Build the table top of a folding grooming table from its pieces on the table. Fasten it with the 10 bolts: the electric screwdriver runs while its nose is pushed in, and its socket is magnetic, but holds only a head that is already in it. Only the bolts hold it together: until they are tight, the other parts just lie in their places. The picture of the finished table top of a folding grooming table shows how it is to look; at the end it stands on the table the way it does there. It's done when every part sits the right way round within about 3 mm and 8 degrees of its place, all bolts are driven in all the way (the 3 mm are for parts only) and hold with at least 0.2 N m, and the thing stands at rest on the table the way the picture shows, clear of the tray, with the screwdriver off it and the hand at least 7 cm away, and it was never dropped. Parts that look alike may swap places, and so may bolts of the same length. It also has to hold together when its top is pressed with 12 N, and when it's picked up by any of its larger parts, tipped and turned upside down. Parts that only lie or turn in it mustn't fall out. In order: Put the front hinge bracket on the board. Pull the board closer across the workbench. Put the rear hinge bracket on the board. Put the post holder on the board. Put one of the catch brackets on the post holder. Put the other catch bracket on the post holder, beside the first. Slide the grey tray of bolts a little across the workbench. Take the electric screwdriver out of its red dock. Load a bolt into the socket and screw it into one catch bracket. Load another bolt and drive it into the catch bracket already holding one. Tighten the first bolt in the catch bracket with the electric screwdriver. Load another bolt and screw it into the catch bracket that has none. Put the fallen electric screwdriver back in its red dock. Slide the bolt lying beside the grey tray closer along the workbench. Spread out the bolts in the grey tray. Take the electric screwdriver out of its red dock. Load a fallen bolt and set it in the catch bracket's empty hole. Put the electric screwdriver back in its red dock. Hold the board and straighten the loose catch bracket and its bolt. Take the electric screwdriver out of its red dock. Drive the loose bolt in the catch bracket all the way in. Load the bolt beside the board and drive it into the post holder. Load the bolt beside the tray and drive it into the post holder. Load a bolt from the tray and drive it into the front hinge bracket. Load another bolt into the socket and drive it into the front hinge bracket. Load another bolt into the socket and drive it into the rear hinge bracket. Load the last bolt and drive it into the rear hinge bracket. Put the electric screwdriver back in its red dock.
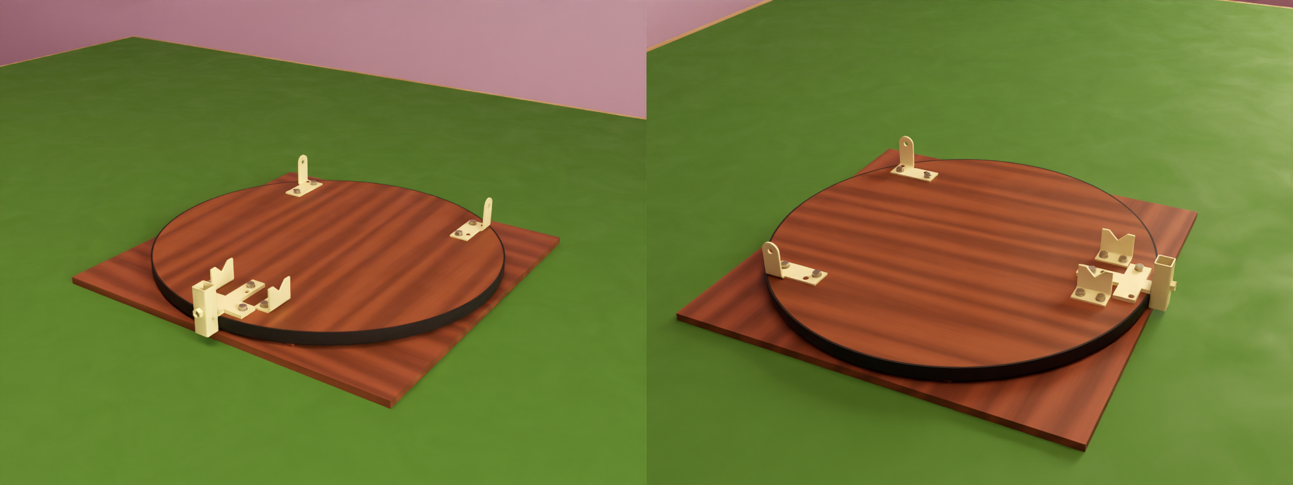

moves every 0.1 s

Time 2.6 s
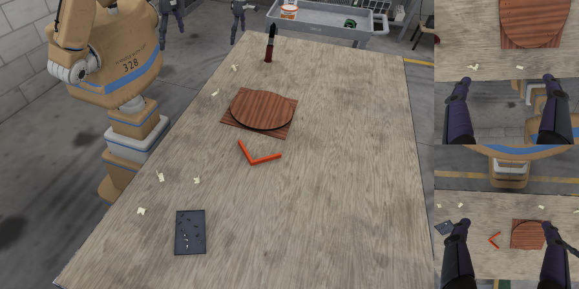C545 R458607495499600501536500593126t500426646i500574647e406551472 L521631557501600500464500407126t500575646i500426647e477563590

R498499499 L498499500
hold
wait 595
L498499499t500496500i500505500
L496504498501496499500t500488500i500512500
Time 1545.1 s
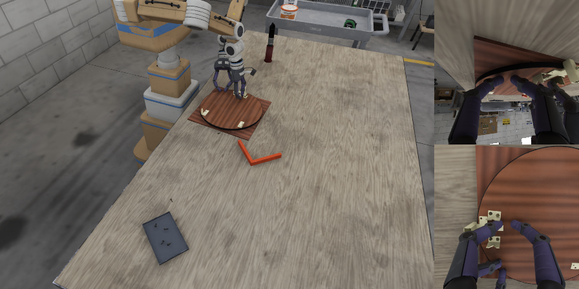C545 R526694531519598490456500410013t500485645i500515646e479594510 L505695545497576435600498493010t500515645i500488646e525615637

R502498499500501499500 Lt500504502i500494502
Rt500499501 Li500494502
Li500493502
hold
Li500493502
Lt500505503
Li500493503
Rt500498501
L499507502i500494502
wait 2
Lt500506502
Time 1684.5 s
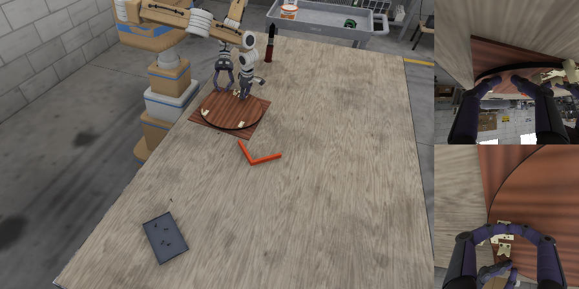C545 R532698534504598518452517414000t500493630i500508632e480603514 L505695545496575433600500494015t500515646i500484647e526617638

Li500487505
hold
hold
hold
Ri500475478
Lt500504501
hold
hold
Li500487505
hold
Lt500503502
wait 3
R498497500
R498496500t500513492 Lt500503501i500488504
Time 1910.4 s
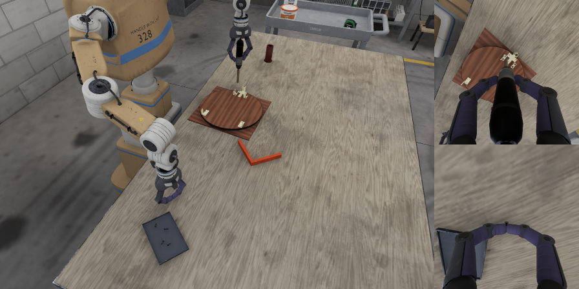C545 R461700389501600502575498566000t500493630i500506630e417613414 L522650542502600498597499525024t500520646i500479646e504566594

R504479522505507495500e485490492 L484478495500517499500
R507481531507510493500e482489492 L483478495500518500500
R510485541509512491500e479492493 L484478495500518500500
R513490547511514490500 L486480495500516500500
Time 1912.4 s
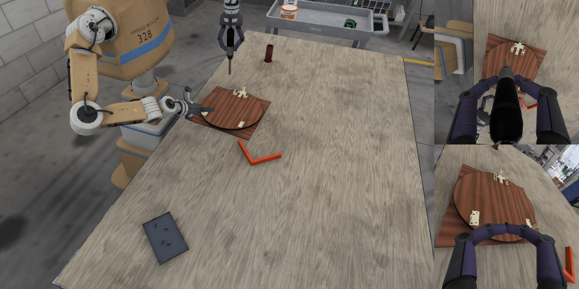C545 R490683487568547556573457447000t500493630i500506630e397636418 L512637537502600497599498486024t500520646i500479646e497556592

R515495550520507496500
R516495551521506496500e512534533
R516494550521505496500
R516494550521505497500
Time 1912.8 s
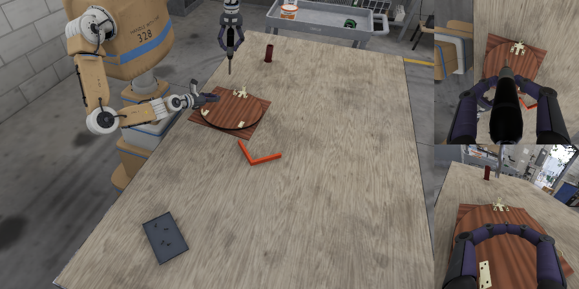C545 R498680511576523561566476428000t500493630i500506630e401651432 L512637537502600497599498486024t500520646i500479646e497556592

R516495549521504497500
R517495549520503497500
R519495548518502498500
R519496540513501498500e520512539
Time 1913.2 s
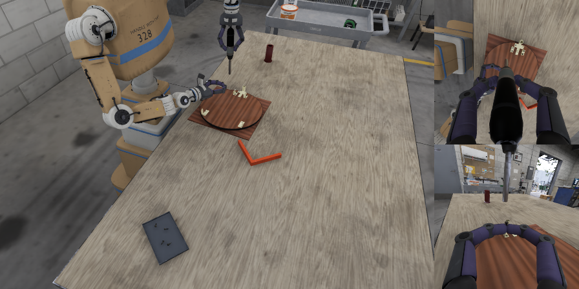C545 R506678531578503562563496422000t500493629i500506630e406662452 L512637537502600497599498486024t500520646i500479646e497556592

R517498530508501499500
R514499520504501500500
R511499513502500500500
R506499507
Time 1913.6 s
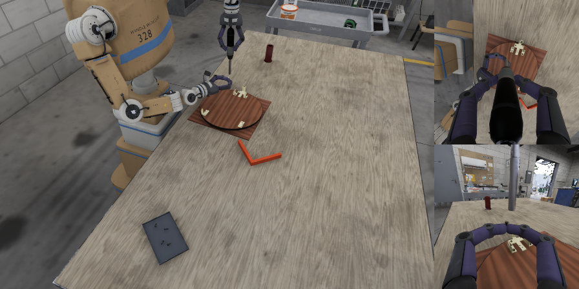C545 R512677539578499562562500422000t500493629i500506630e413664462 L512637537502600497599498486024t500520646i500479646e497556592

hold
hold
hold
hold
R499499500
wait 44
R499497499500499500500
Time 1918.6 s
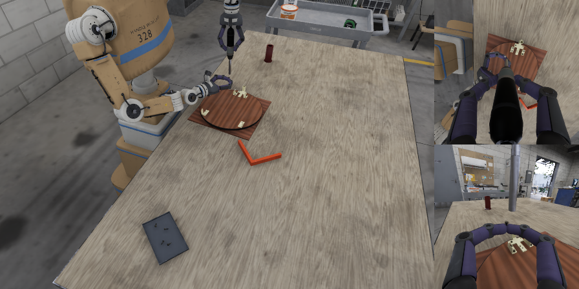C545 R512678539578499562562500422000t500493629i500506630e413663463 L512637537502600497599498486024t500520646i500479646e497556592

R500493497500497500500
R500490496500495500500
R501489496500494500500
R501490497500495500500
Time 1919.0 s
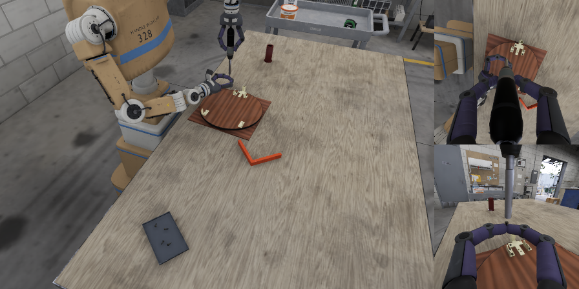C545 R513674538574499567567500426000t500493629i500506630e416661459 L512637537502600497599498486024t500520646i500479646e497556592

R500492499
R500494499
R500495500
R499496501500502499500
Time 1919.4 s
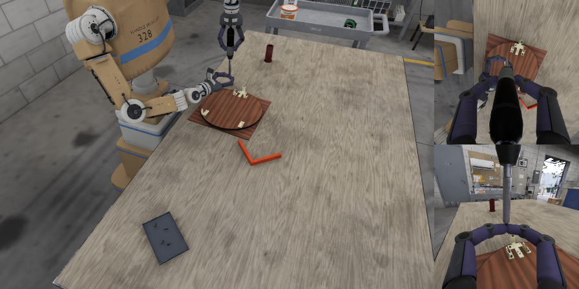C545 R513672538573499568568500427000t500493629i500506630e417660457 L512637537502600497599498486023t500520646i500479646e497556592

R499497501500508499500
R499497501500508500500
R499497501500498500500
R499497500500489499500
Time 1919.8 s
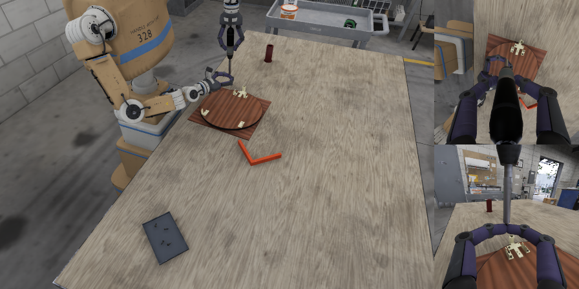C545 R513672538575499567567500425000t500493630i500506630e415662459 L512637538502600497599498486023t500520646i500479646e497556592

R500498498501485500500
hold
R500498500500502500500e501499500
R499498502499508500500
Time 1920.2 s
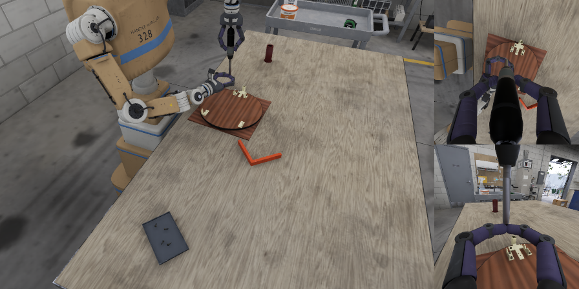C545 R514672538570498571571500430000t500493630i500506630e419659456 L512637537502600497599498486023t500520646i500479646e497556592

R498498501
R498499500500502500500
hold
Ri500488491
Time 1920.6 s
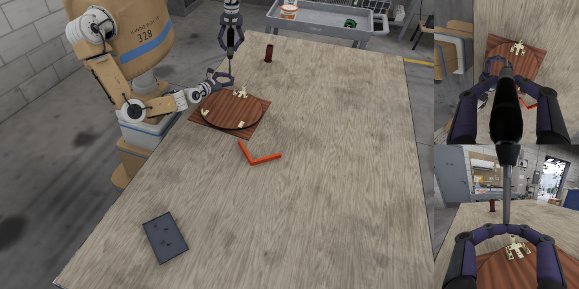C545 R513672538572499569569500428000t500493630i500506630e417660457 L512637537502600497599498486023t500520646i500479646e497556592

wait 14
R499499500
R499500500
R499501501
R499502501500501500500
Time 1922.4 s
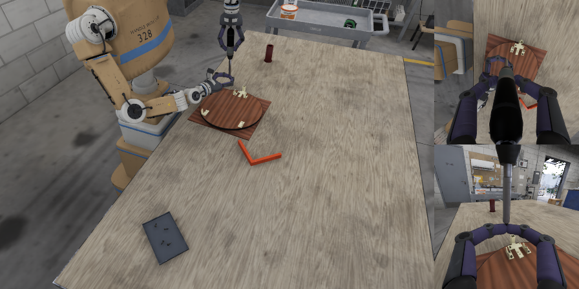C545 R513673538573499569569500427000t500493630i500506630e417660457 L512637537502600497599498486024t500520646i500479646e497556592

R498505501500502500500
R497508503500504500500
R497508504500506500500
R498507504500506500500
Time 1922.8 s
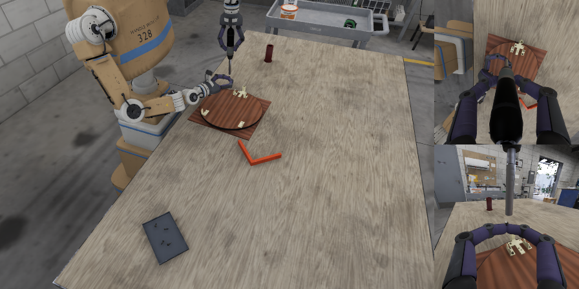C545 R513676539577499564564500423000t500493630i500506630e415662460 L512637537502600497599498486024t500520646i500479646e497556592

R498505503500504500500
hold
R499499501
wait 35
Ri500487491
hold
hold
hold
hold
hold
hold
hold
hold
hold
hold
hold
hold
hold
hold
hold
hold
hold
hold
hold
hold
hold
hold
hold
hold
hold
hold
hold
hold
hold
hold
hold
hold
hold
R499498500
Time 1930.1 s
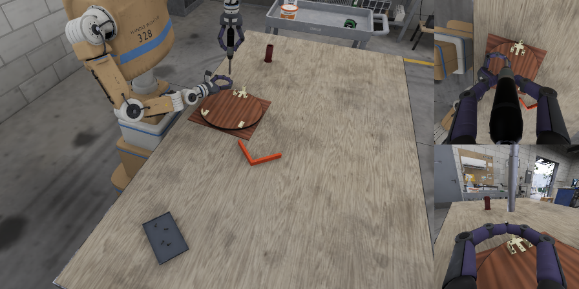C545 R513677539579499562562500421000t500493630i500506630e413663463 L512637537502600497599498486024t500520646i500479646e497556592

R499494498500496500500
R500491497500492500500
R500490496500490500500
R500489496500490500500
